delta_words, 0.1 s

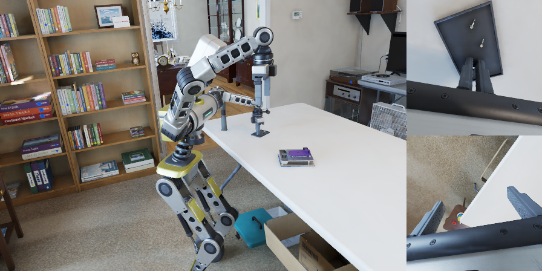R 193 303 1095, 0 100 1, 41 -1 91, 110. L 316 805 2007, 0 100 0, 23 0 -97, 7. Base. Camera 1580, -3 37 93, 100 8 0

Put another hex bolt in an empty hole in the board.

R right 1 L down 1 close 4 B500500500
